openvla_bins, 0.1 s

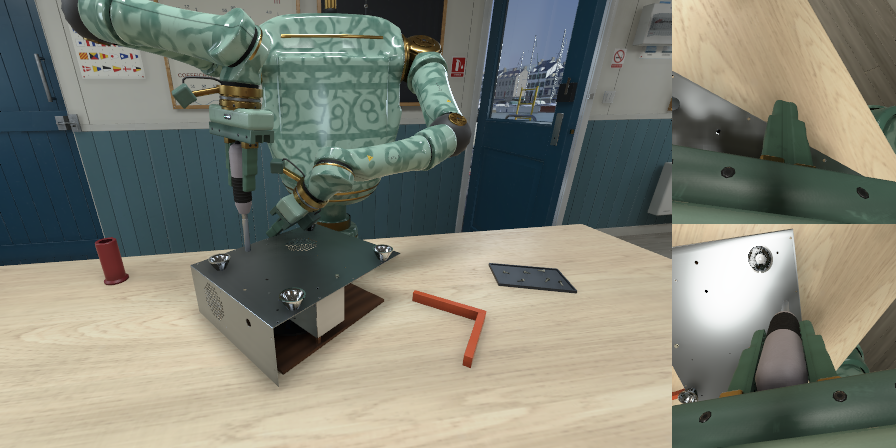R -164 -74 545, -10 92 37, -78 -30 55, 30. L -136 18 684, -64 55 53, 43 -32 84, 0. Base. Camera 364, -1 -94 -35

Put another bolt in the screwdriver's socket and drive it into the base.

128 128 129 128 128 128 0 128 128 128 128 128 128 0 128 128 128
